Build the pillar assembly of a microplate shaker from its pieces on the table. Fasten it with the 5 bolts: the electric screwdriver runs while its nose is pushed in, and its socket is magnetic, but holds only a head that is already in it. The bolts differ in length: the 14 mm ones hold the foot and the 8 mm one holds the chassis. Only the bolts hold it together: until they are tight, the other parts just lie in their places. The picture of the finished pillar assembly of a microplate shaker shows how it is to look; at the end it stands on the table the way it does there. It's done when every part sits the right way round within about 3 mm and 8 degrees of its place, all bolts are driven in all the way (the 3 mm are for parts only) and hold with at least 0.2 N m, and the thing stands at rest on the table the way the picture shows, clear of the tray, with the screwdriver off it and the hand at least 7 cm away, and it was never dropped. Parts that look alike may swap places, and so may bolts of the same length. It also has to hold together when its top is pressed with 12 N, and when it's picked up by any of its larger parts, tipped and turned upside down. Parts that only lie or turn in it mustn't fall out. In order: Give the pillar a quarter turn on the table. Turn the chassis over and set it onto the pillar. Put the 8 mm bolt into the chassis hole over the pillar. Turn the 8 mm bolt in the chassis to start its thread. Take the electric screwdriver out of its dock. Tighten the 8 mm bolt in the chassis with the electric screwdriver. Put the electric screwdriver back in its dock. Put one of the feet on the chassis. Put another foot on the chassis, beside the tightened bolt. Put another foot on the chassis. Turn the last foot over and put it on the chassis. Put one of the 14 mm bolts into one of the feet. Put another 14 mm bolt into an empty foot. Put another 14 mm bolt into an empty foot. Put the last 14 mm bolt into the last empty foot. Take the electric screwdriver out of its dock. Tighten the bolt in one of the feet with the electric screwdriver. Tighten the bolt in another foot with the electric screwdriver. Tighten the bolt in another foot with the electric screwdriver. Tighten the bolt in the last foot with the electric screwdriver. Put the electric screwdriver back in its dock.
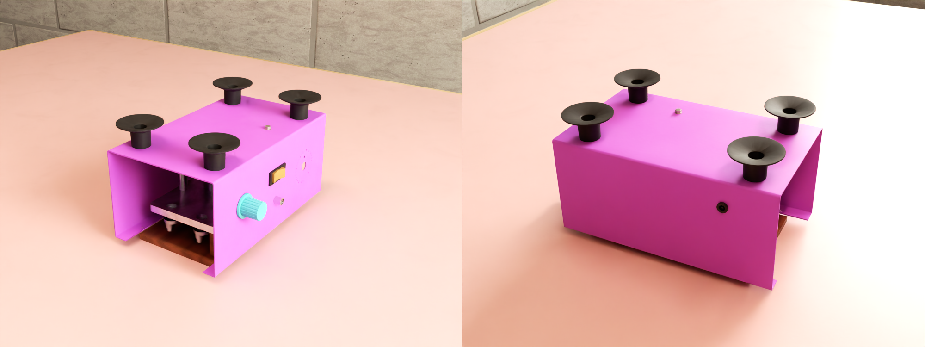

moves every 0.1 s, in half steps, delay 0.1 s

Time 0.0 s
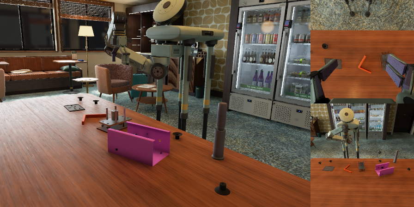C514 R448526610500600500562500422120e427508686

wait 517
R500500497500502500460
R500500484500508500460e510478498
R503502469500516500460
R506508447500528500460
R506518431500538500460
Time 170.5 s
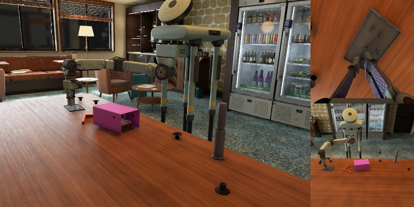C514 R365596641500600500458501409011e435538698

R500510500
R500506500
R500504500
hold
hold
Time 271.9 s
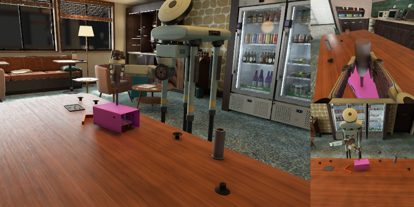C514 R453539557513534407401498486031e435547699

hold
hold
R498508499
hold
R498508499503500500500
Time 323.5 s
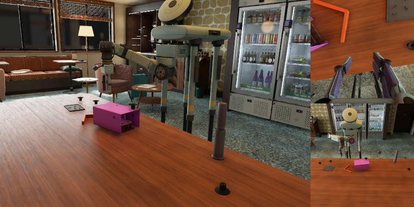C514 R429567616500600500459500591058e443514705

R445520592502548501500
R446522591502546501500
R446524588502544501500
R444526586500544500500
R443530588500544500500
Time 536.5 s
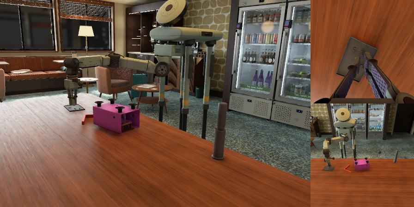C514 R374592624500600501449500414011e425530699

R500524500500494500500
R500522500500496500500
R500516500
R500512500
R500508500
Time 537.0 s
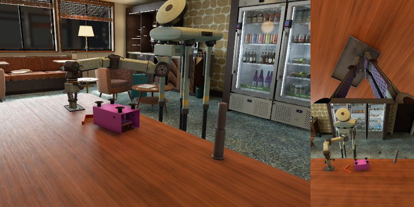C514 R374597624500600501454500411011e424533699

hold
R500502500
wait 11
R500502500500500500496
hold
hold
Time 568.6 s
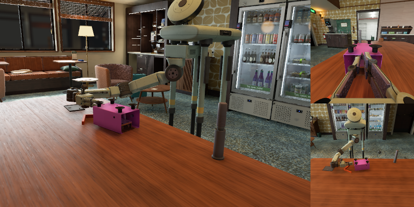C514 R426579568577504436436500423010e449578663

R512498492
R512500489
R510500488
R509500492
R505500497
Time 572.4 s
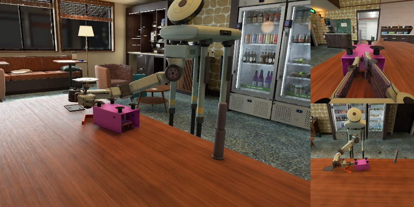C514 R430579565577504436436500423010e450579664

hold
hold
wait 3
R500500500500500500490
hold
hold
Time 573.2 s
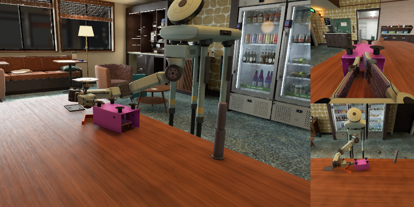C514 R430579565577505437436500423006e450579664

hold
hold
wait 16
R498496499
R498486499
R498470499503500503500
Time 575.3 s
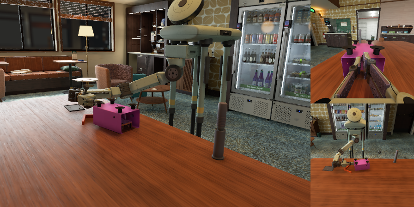C514 R429578565577505436436500423005e450579664

R500454497508500509500
R498440493516500519500
R499436489522500527500
R500436484528500535500e474396499
R502444483531500540500
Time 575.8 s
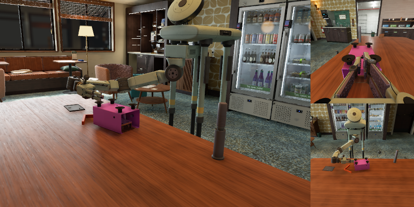C514 R429566564576520438437500423005e446567665

R500454482536500544500
R500468482536500544500
R501474480536500544500
R502478483536500544500
R502484483536500544500
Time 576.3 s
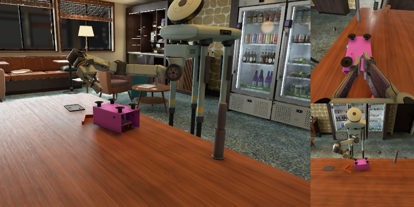C514 R429555559560564452437500423005e442539660

R500488482537500545500
R501492480537500545500
R503496481536500547500
R503506481535500546500e527428447
R502518483533500541500
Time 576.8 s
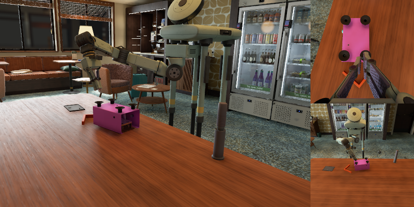C514 R429552554527594479437501423005e446517648

R500530484528500535500
R500536487523500528500
R499536492516500519500
R501530493508500512500
R500518497
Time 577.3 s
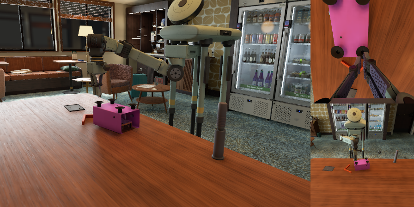C514 R430560550499600502436501423005e451508637

hold
R500500500500500500500
hold
R500500500
hold
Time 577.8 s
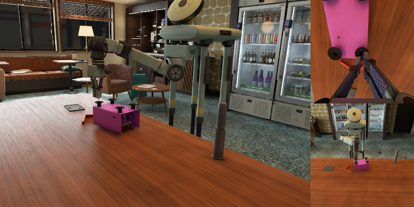C514 R430562550496600503436500423005e451509636

hold
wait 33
R501502498502500501500
R503506500503500503500
R503512500505500504500
R500514500
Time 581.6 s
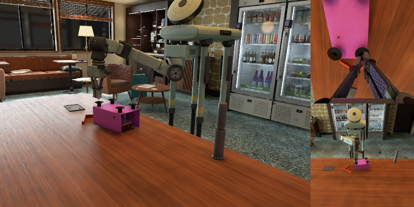C514 R430563550495600505436501423005e451509636

R501516498
R501514498
R500512500
R500508500
R500506500
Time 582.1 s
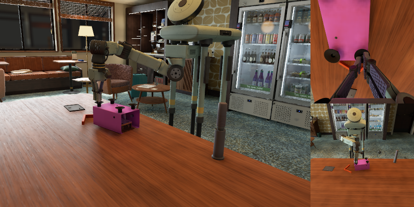C514 R430566550495600505436501423005e450510635

hold
hold
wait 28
R500500500500500500514
R500500500500500500504
hold
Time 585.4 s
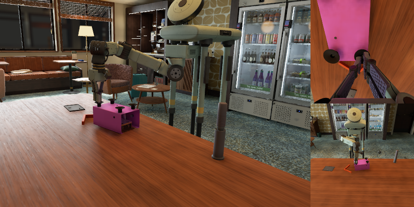C514 R430567550495600505436501423007e450510635

R500498500
R500496500
R500490500
R500486500
R500482500
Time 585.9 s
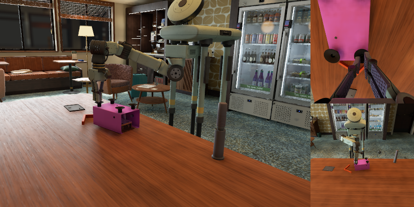C514 R430566550495600505436501423010e450510635

R501482498
R501484498
R500488500
R499492502
hold
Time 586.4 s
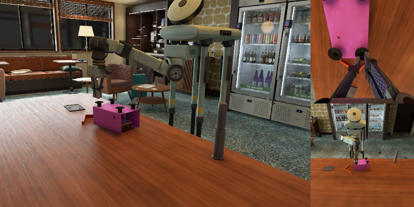C514 R430562550495600505436501423010e451508635

R500500500
hold
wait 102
R499500502500500500516
R493494508500506500500
R486486517500512500500
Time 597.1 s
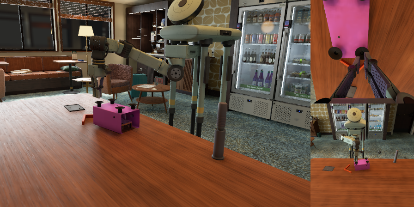C514 R430561550495600505436501423013e451508635

R477484530500522500500
R468486541500532500500e492508530
R460492553498544499500
R456498557498550499500
R453504560500554500500
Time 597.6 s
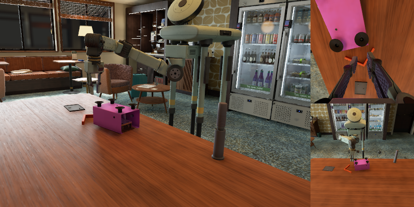C514 R422558560497600506417501444026e450508641

R453508557500554500500
R455512556498556499500
R455514556498556499500
R456516554499556502500
R456518554499554502500
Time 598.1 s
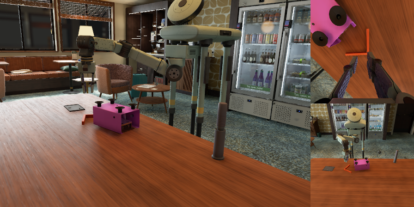C514 R410561575500600506400501490026e449508652

R456518554499554502500
R456520554498556499500
R458520551498556499500
R457520553499556502500
R457522556500554503500
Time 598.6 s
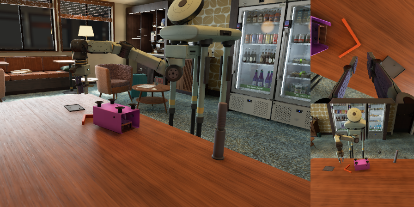C514 R399566589502600504408501540026e449510660

R456522554499556502500
R457522553499554502500
R457524556499556502500
R457524556499554502500
R455526556500554503500
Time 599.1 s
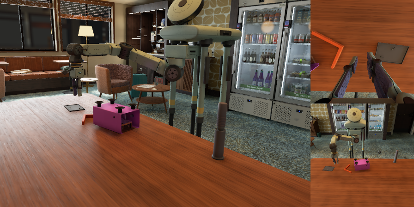C514 R388572603502600501439500579026e449512667

R453530557500556503500
R455532556500556503500
R453536557500554503500
R455540556500552503500
R457544553499546502500
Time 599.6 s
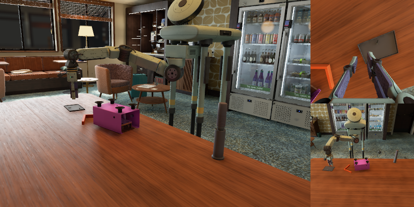C514 R376580618501600500484500599026e449516671

R461546548499540502500
R473538535502526501500
R481530526502516501500
R490518512502508501500
hold
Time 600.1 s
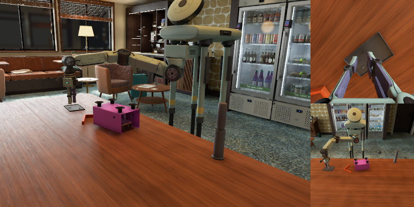C514 R369590628501600500511500599026e447522672

hold
hold
hold
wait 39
R500502500500500500485
R499506502
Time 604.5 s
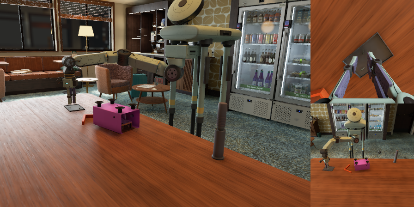C514 R368590628500600501512499599026e447523672

R499512504
R499518504499498502500
R500522503
R499524502
R500522500
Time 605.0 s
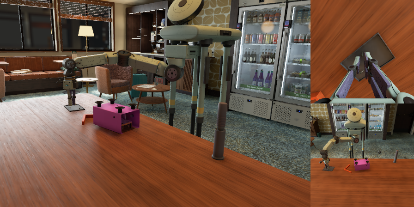C514 R368594629499600500511500599011e447524673

R500520500
R500514500
R498510499
R498506499
hold
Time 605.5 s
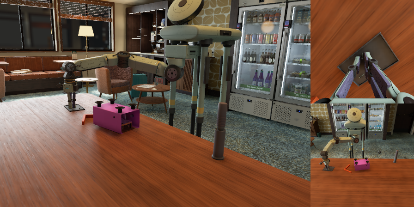C514 R368598629500600500511500599011e446526673

R500504500
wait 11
R501504498500500500495
hold
hold
hold
R500498500
hold
hold
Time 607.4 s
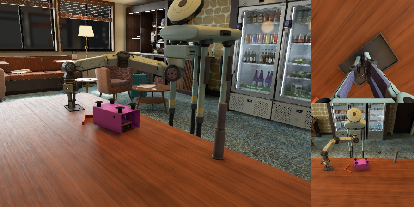C514 R368598629500600500511500599006e446526673

R500504500
hold
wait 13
R501502498
R505490494500496500500
R512478489500492500500
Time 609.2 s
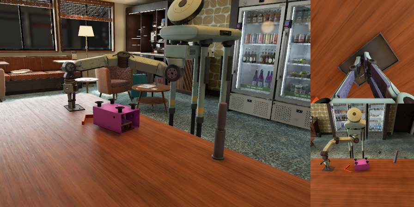C514 R368598629500600500511500599006e446526673

R521460479500482500500
R529452469500472500500
R538450459500460500500
R545450454501452498500
R549456452501446498500
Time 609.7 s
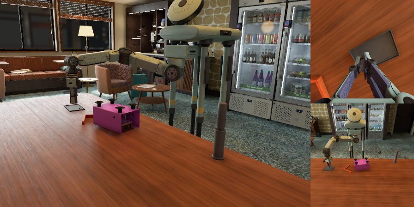C514 R375588621499600500486500599006e448520675

R547462451498444499500
R546470453498444499500
R546472453500444500500
R546474453500444500500
R543476456501446498500
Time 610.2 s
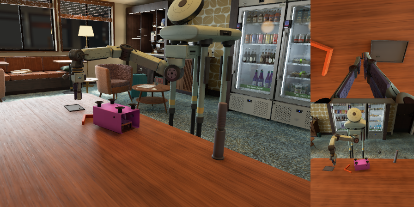C514 R388579609499600500440499580006e450514675

R545476454500446497500
R545478454500444497500
R543480456500444500500
R543482456500446500500
R545482454498444499500
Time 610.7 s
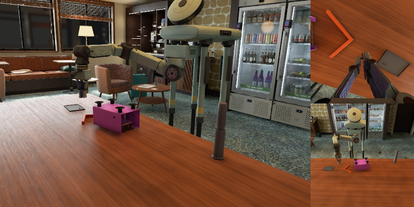C514 R399573597499600500409499541006e450512672

R545482454498444499500
R545484454500446500500
R545486454500446500500
R546486453501444498500
R545488454500444497500
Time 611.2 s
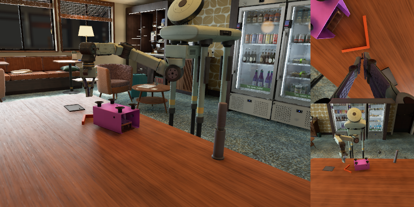C514 R411568585500600500400500492006e449511667

R547490451498444499500
R545492454500446500500
R549494450500444500500
R549498450500446500500
R546506453500452500500
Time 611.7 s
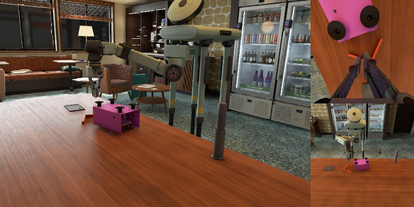C514 R423566572500600500417500445006e448512659

R542510457500458500500
R533516468498470499500
R522516477498480499500
R512512489500490500500
R504504495
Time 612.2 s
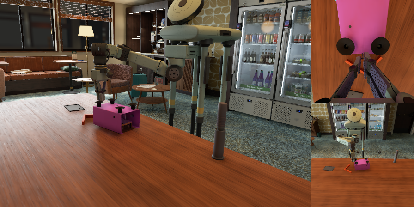C514 R431569563500600500436500423006e447515652

hold
hold
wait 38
R500502500
R500504500
R500508500500502500500
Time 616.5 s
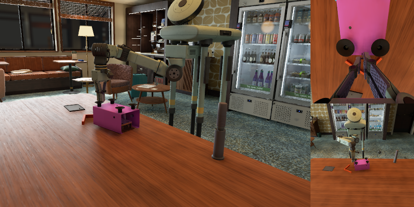C514 R432569563500600500437500423006e447515652

R502510501
R502510501
R500510500498502499500
R500510500
R500508500500502500500
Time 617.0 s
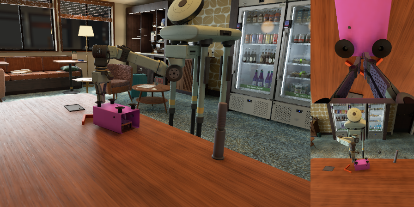C514 R432572563500600500436500424006e446516652

R500504500
R500502500
hold
hold
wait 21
R500500500500500500504
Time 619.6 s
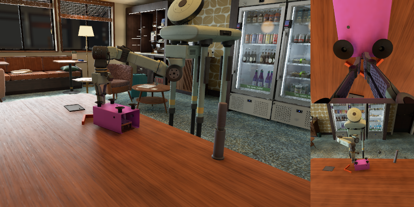C514 R432573563500600500435500424006e446516652

hold
hold
hold
R500496500
R500492500
R500490500
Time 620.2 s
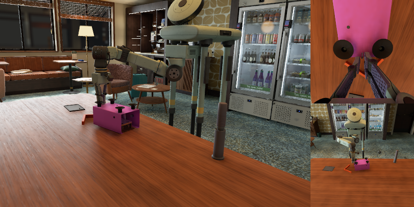C514 R432573563500600500435500424010e446516652

R500488500
R500488500
R500490500
R500494500
hold
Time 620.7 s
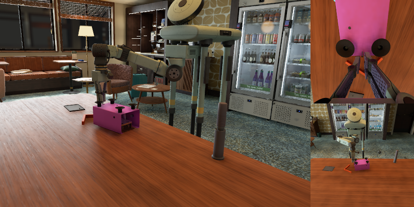C514 R432570563500600500435500424010e447515652

hold
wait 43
R497498503497500497500
R492498506492500493500
R487498510486500485500
R484500513481500476500
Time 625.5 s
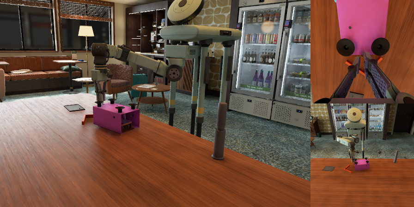C514 R431569564502600498435499424010e446516654

R484502513475500471500
R487506512470500464500
R488508511466498460500
R489510509466498460500
R492510506466500460500
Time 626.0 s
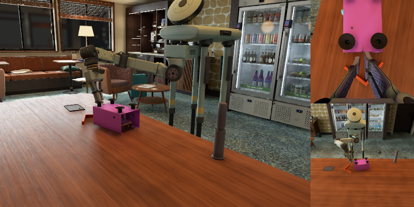C514 R428570567529592475435500424010e444530664

R493510505467500459500
R493510505467500459500
R495512503466500460500
R495512503466500460500
R496512505467498459500
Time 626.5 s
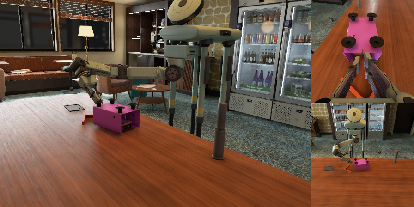C514 R426573568558565451435500424010e444551669

R497512503467498459500
R499514502467500459500e515572486
R498514499469500463500
R501516498473500467500
R503516497478500473500
